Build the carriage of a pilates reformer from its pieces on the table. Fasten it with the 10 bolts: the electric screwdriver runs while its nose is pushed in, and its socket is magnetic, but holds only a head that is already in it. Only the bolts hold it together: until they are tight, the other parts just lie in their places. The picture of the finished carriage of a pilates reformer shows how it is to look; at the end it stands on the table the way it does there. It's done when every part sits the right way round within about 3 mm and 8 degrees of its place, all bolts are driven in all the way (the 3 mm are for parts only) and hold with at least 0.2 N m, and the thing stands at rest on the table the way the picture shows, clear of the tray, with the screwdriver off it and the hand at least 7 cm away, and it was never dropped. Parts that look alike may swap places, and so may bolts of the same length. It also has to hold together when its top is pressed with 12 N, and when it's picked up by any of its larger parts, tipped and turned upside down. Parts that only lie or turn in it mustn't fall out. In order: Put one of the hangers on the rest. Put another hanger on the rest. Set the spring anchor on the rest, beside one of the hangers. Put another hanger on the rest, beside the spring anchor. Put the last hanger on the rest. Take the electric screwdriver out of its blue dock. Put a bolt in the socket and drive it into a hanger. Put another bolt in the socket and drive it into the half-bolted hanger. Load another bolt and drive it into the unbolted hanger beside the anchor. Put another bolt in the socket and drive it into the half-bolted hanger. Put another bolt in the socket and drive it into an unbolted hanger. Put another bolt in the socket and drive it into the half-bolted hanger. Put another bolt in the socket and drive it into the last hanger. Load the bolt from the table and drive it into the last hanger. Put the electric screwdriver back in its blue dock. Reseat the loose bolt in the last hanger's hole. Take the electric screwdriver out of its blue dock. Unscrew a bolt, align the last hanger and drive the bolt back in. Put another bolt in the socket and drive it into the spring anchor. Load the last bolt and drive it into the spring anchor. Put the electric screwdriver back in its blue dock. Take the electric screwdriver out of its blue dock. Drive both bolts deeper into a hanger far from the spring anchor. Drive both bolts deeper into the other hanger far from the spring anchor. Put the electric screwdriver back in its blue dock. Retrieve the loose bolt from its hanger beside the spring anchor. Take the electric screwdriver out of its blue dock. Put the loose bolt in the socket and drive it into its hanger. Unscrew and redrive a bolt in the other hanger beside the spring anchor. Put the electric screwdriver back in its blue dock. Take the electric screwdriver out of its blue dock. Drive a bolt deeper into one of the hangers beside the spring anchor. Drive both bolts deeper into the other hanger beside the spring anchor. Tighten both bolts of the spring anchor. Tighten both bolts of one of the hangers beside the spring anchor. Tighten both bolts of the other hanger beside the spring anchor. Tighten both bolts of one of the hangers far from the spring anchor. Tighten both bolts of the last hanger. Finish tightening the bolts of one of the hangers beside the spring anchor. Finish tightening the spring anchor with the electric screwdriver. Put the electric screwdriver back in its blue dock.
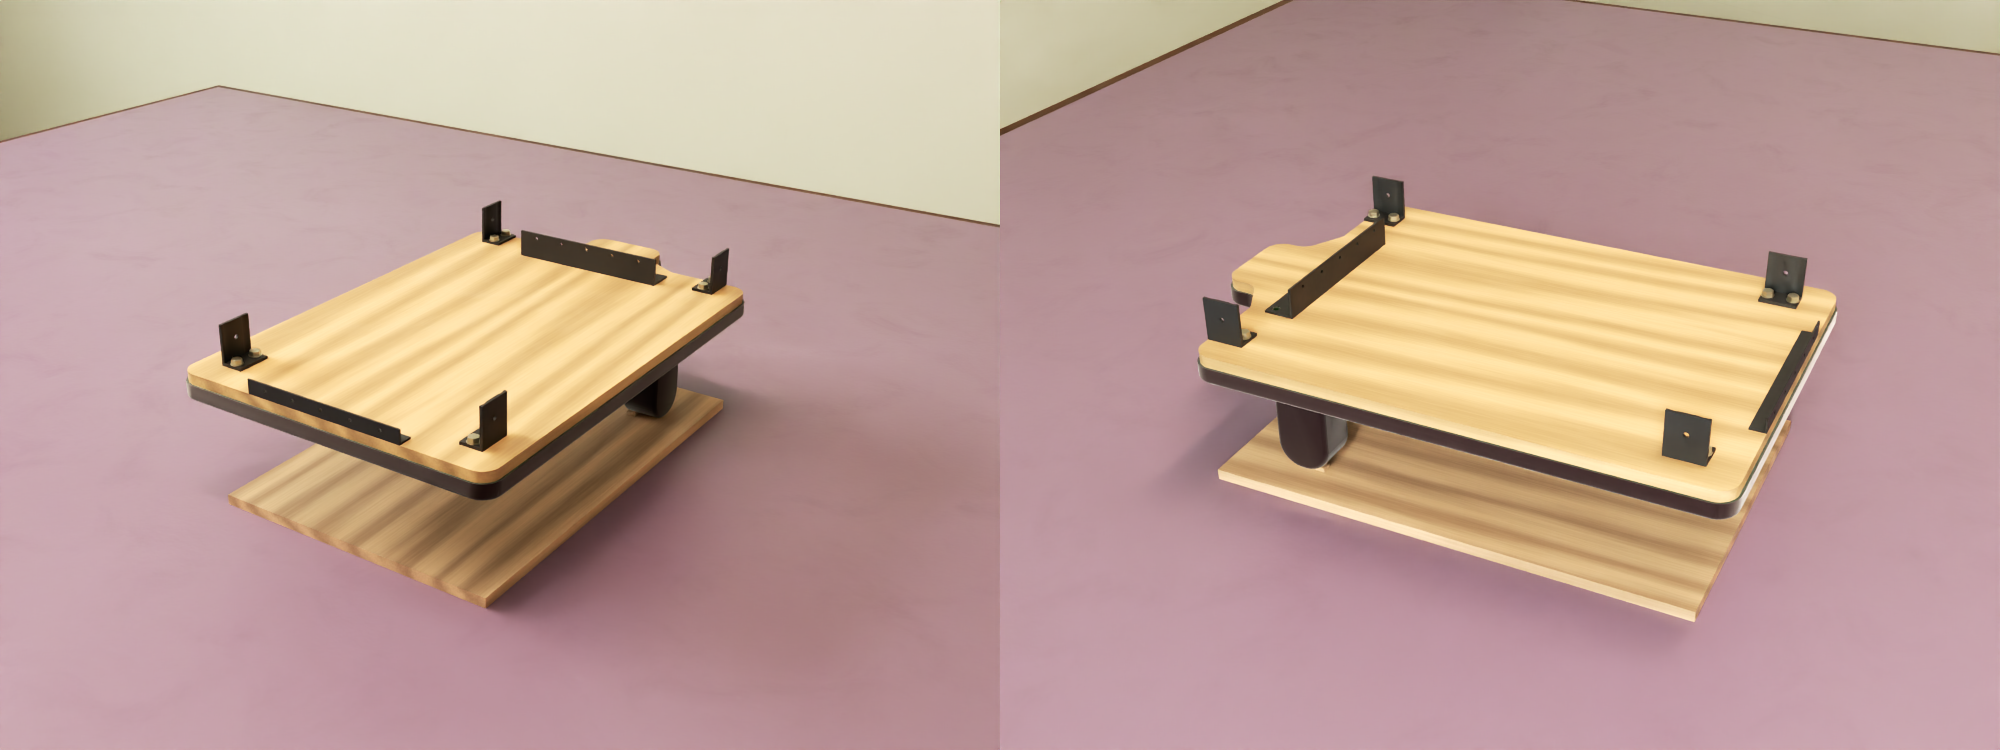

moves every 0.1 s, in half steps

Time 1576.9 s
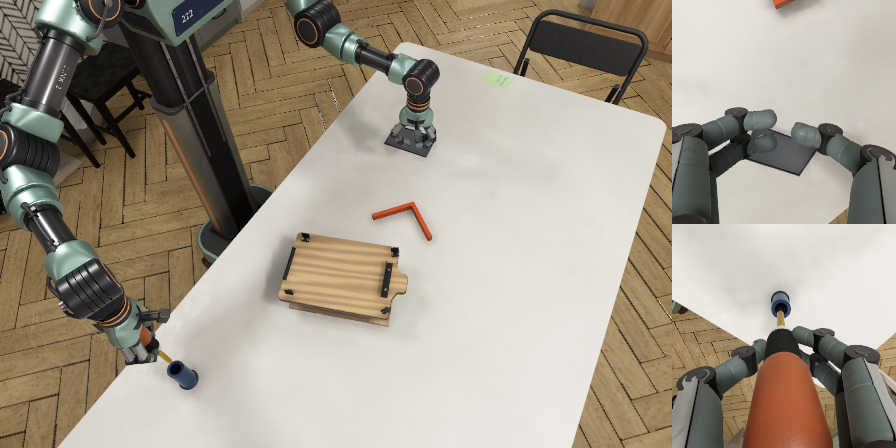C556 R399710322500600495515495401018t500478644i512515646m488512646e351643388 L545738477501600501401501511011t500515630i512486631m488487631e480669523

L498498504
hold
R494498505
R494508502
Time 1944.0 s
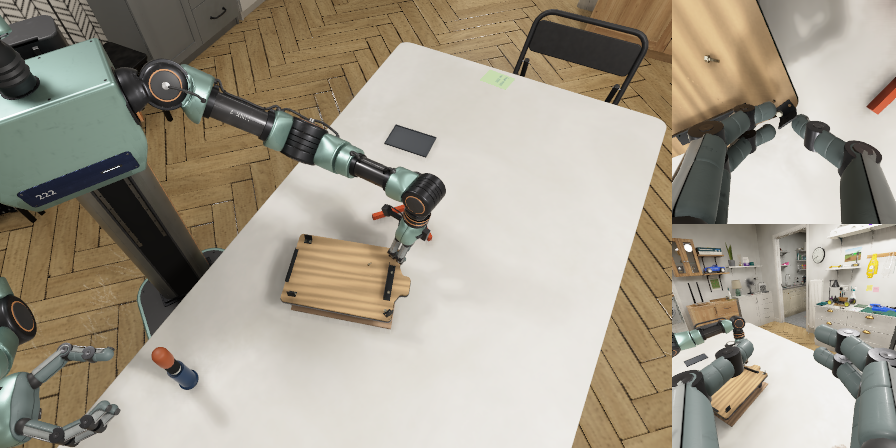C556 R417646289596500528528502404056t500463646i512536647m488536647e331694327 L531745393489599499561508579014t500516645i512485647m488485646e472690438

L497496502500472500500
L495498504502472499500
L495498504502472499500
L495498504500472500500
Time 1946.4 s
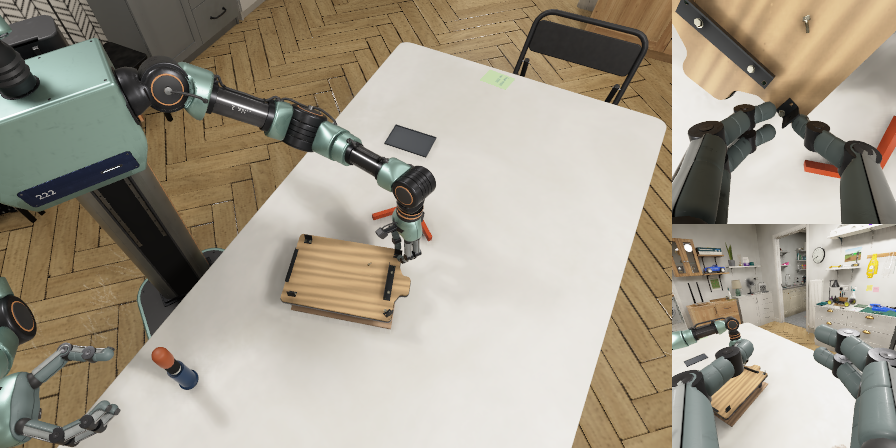C556 R417646289596500528528502404056t500463646i512536647m488536647e331694327 L530746393496600491454506589014t500516645i512485647m488485646e471690449

L496496501500484500500
L496496501500484500500
L496496501500484500500
L494498502500486500500
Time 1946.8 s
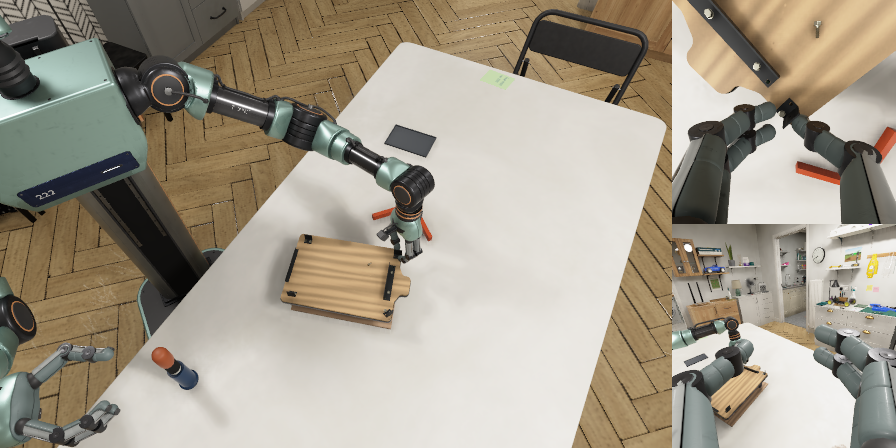C556 R417646289596500528528502404056t500463646i512536647m488536647e331694327 L530745393497600491445506583014t500516645i512485647m488485646e471690450

L495498504500488500500
L497496502502490499500
L498494501502492499500
L498492501
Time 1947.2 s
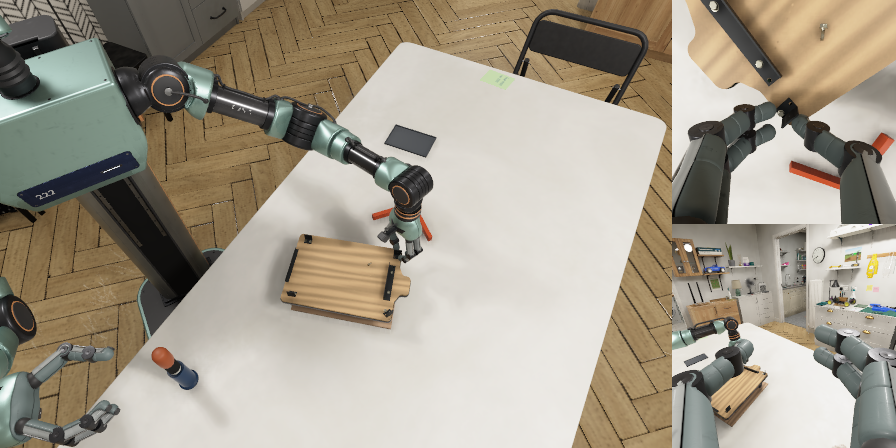C556 R417646289596500528528502404056t500463646i512536647m488536647e331694327 L530745393498600491439505579014t500516645i512485647m488485646e471690450

L497482502
L497470502
L497462502
L497456502
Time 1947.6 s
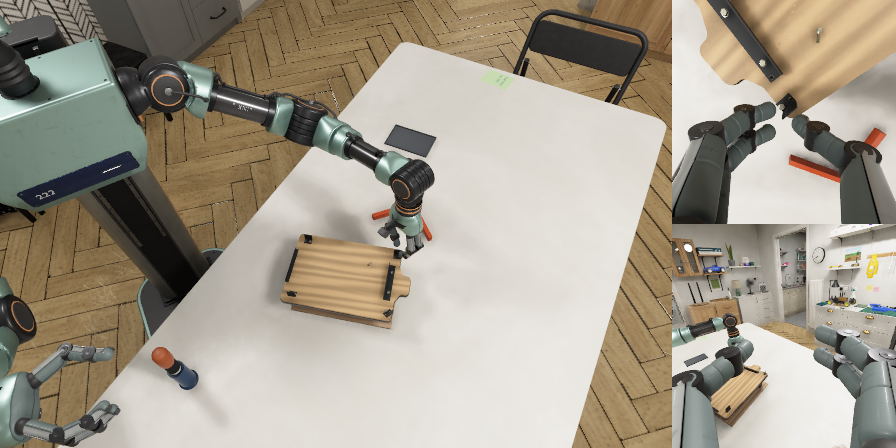C556 R417646289596500528528502404056t500463646i512536647m488536647e331694327 L530740394498600491439505579014t500516645i512485647m488485646e472688452

L493456500
L485458496
L474462492
L463464490
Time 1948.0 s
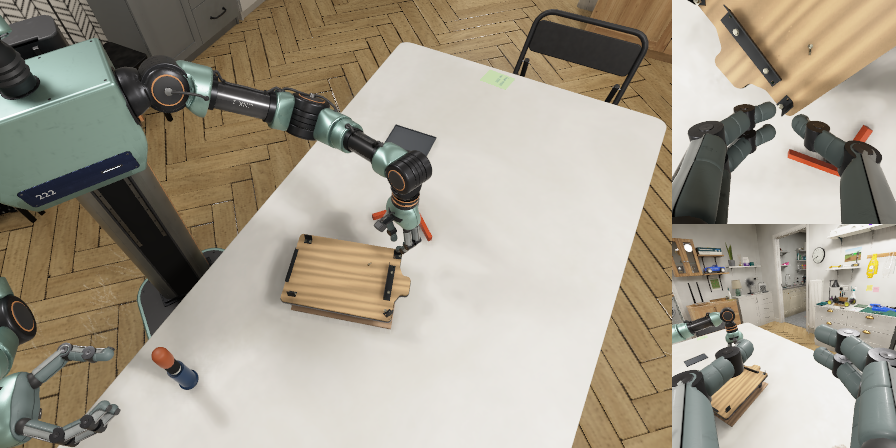C556 R418646289596500528528502404056t500463646i512536647m488536647e331694327 L527732392498600492439505579014t500516645i512485647m488485646e473685454

L463470490
L470476493
L482484496
hold
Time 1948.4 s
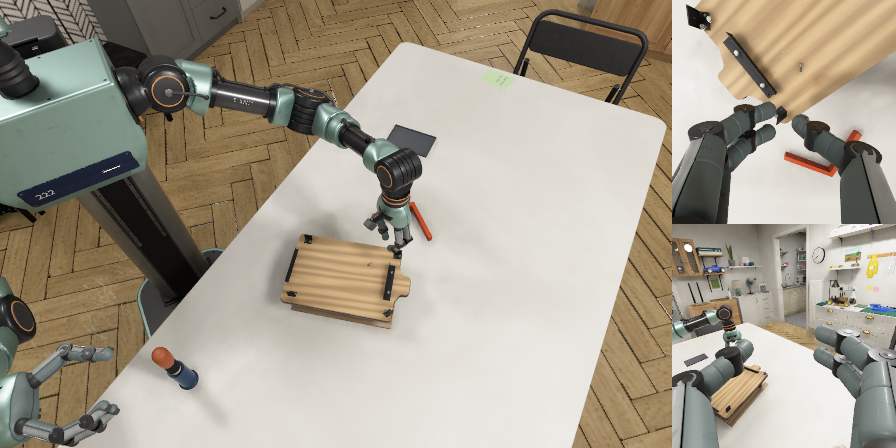C556 R417646289596500528528502404056t500463646i512536647m488536647e331694327 L522728391498600492439505579014t500516645i512485647m488485646e473684456

hold
hold
hold
L496496501
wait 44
Lt500501500m500499500
Lt500509503i500492502m500492503
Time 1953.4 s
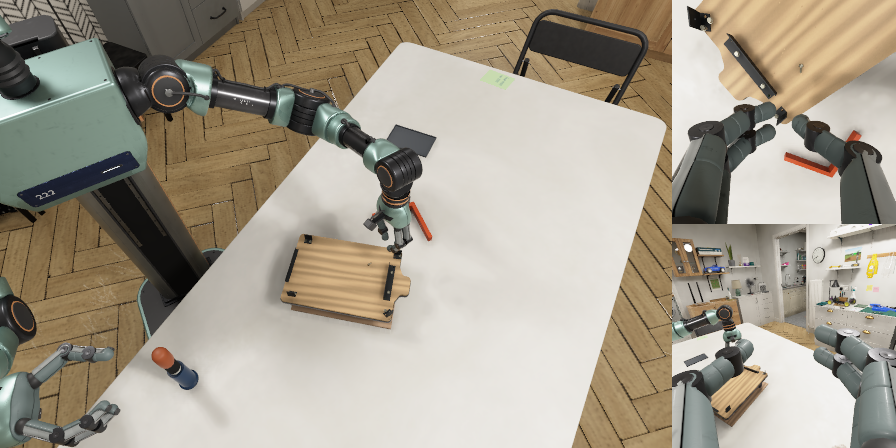C556 R417646289596500528528502404056t500463646i512536647m488536647e331694327 L522728390498600491439505579015t500516645i512485647m488485646e473684456

Lt500527506i500473505m500473505
Lt500544504i500458503m500456503
Lt500548497i500451497m500454498
Lt500534495i500464495m500464495
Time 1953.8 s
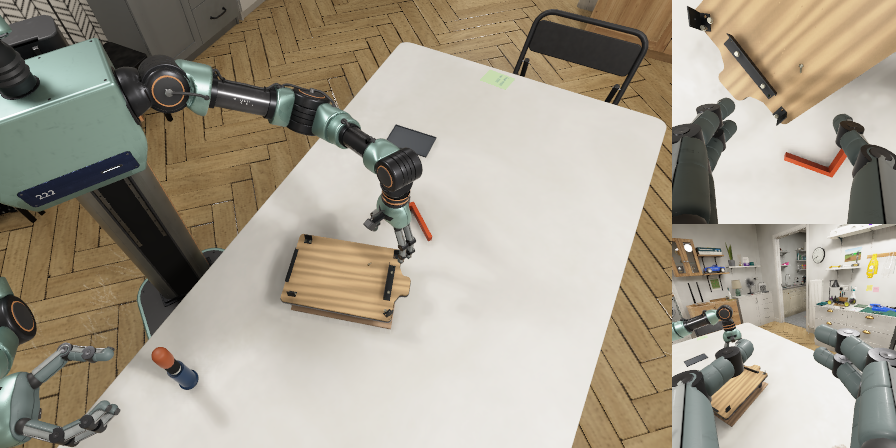C556 R417646289596500528528502404056t500463646i512536647m488536647e331694327 L522728390498600491439505579107t500563649i512439650m488440650e473684456

Lt500520494
hold
Lt500503499
hold
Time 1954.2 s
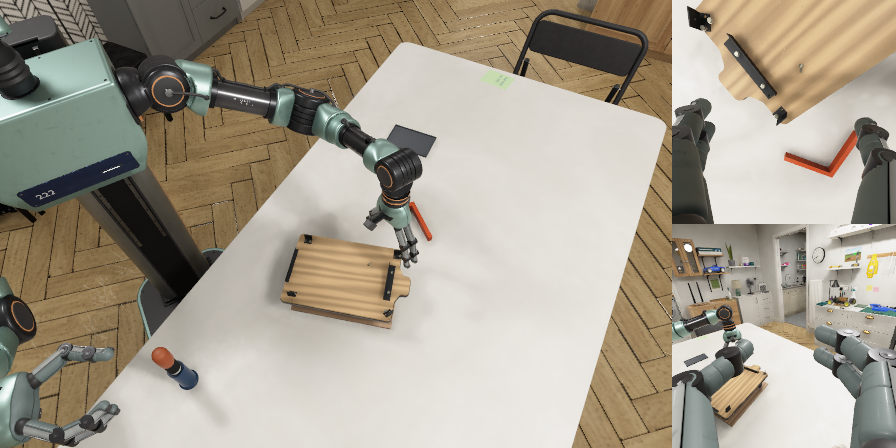C556 R417646289596500528528502404056t500463646i512536647m488536647e331694327 L522728390498600491439505579126t500576645i512426647m488426647e473684456

L496498501500498500500t500493501i500505500m500505500
L493504500500488500500t500487501i500512500m500512500
L484514499503474500500t500488500
L473526497507452500500t500491499i500510499m500510499
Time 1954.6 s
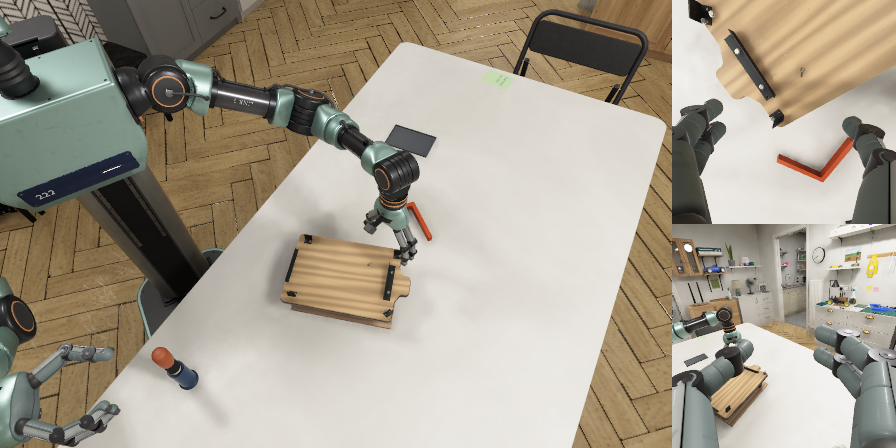C556 R418646289596500528528502404056t500463646i512536647m488536647e331694327 L520730390498600493429504571109t500563646i512438647m488438647e473685457

L462536496510434500500t500494499i500510499m500510499
L456540498510426500500t500495500i500511500m500511500
L456540498509426498500t500494500i500512500m500512500
L466530498506442498500t500493500i500512498m500512498
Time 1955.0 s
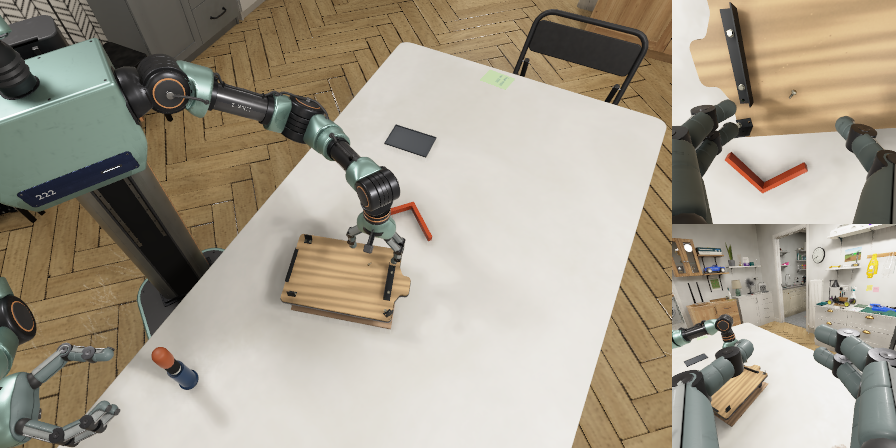C556 R417646289596500528528502404056t500463646i512536647m488536647e331694327 L513739389501600499404501528088t500556646i512451647m488451647e469690457

L476518498503462498500t500492500i500512494m500512494
L489506498502482499500t500492500i500512488m500513488
L496500501t500492499i500512486m500512486
Lt500491495i500511490m500511490
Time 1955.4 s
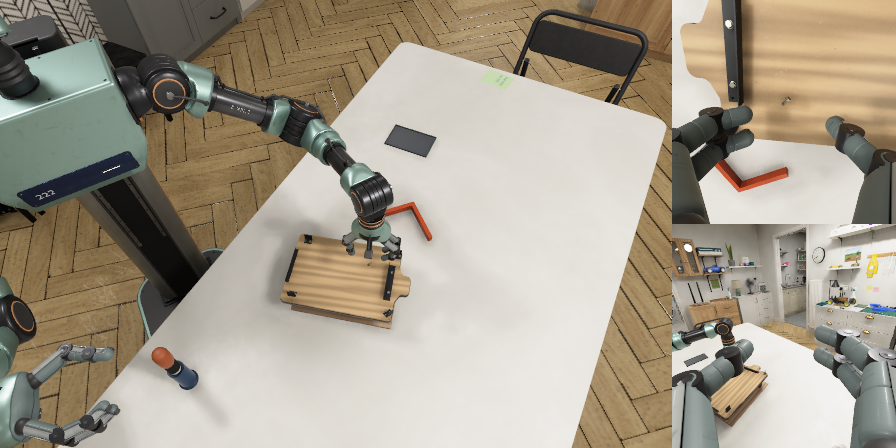C556 R417646289596500528528502404056t500463646i512536647m488536647e331694327 L511741389502600500401502516062t500547645i512468634m488468633e468693456

Lt500491491i500510495m500510495
Lt500490488i500510498m500509498
Lt500488488i500513499m500513499
Lt500490492i500512500m500512500
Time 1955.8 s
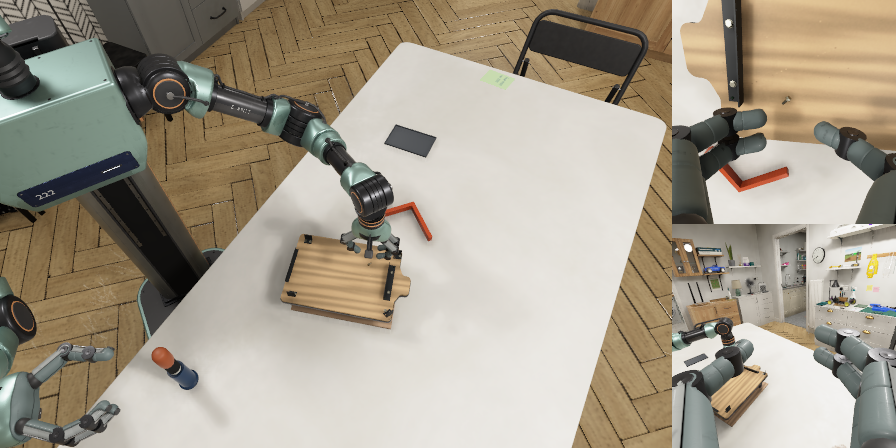C556 R417646289596500528528502404056t500463646i512536647m488536647e331694327 L511741389502600500401502517035t500532632i512480631m488480630e468693456

Lt500492496i500505500m500505500
Lt500494499i500504500m500504500
Lt500495500
Lt500493500
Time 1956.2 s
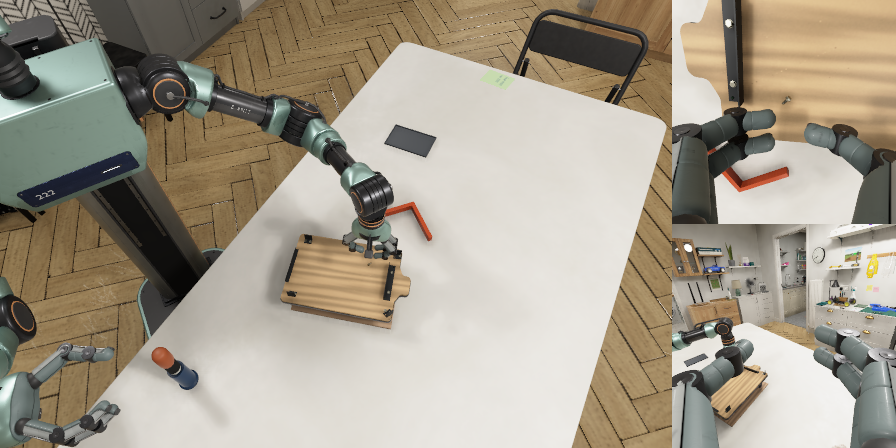C556 R417646289596500528528502404056t500463646i512536647m488536647e331694327 L511741389502600500401502517022t500525629i512486631m488485631e468693456

Lt500493500
Lt500494500m500501500
Lt500495500
Lt500499500
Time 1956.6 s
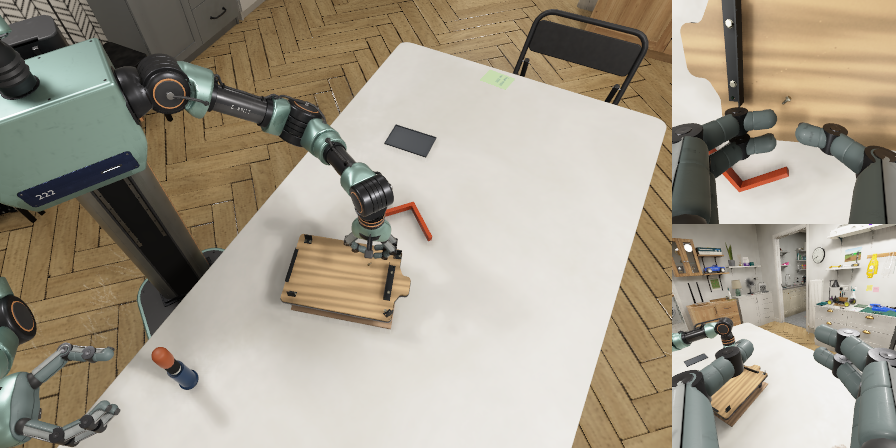C556 R417646289596500528528502404056t500463646i512536647m488536647e331694327 L511740389502600500401502517014t500518630i512486631m488486630e468693456

Lt500498499i500503499m500503499
Lt500495497i500505498m500505498
Lt500493496i500506497m500506497
Lt500498501i500498501m500498501
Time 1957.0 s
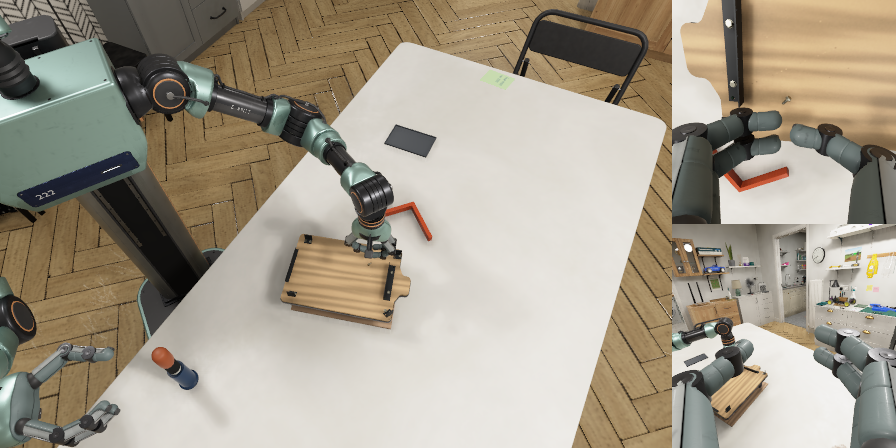C556 R417646289596500528528502404056t500463646i512536647m488536647e331694327 L511740389502600500401502517005t500513627i512491629m488491628e468693456

hold
hold
hold
Lt500501500
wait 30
L496500501t500499500i500501500m500501500
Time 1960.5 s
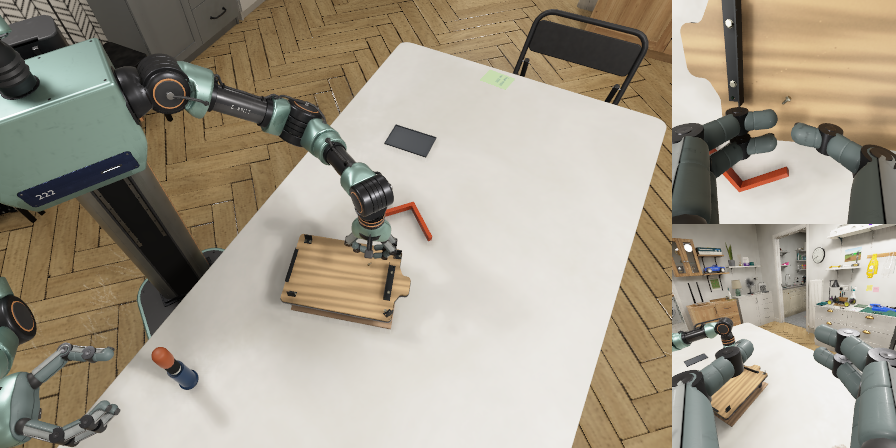C556 R417646289596500528528502404056t500463646i512536647m488536647e331694327 L511740389502600500401502517011t500515629i512487631m488487631e468693456

L496506501500502500500
L497514500500506500500
L497522500500508500500
L496526498498506501500
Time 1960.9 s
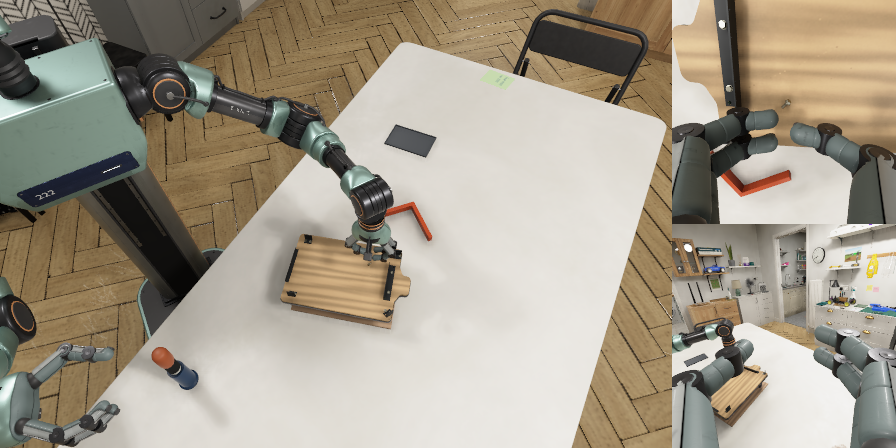C556 R417646289596500528528502404056t500463646i512536647m488536647e331694327 L511744389502600500402502520009t500514629i512487631m488488631e467695456

L494526499501504502500
L497522500
L496518498500502500500
L497514500
